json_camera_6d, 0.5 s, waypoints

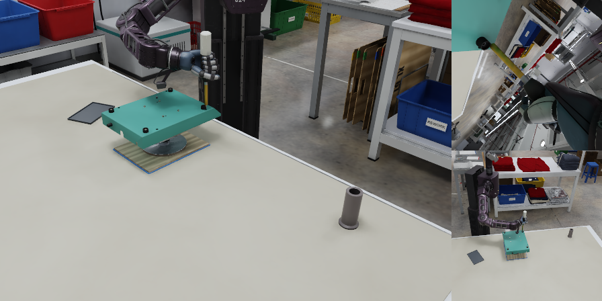R -21 -212 1230, 73 43 -53, 67 -28 69, 0, tips 29 54 86, 17 32 57, 5 30 57, -8 27 53, -19 26 51. Base. Camera 705, 1 -86 -51
{"arm": {"position": [-0.021, -0.212, 1.230], "rotation": [-0.142, 0.858, 0.493, 0.667, -0.285, 0.688], "gripper": 0.000, "thumb": [0.029, 0.054, 0.086], "index": [0.017, 0.032, 0.057], "middle": [0.005, 0.030, 0.057], "ring": [-0.008, 0.027, 0.053], "little": [-0.019, 0.026, 0.051]}, "base": [0.000, 0.000, 0.000]}

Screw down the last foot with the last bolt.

{"arm": {"position": [-0.023, -0.208, 1.229], "rotation": [-0.151, 0.868, 0.473, 0.660, -0.268, 0.701], "gripper": 0.000, "thumb": [0.029, 0.056, 0.085], "index": [0.017, 0.038, 0.046], "middle": [0.004, 0.040, 0.050], "ring": [-0.009, 0.038, 0.045], "little": [-0.019, 0.034, 0.040]}, "base": [0.000, 0.000, 0.000]}
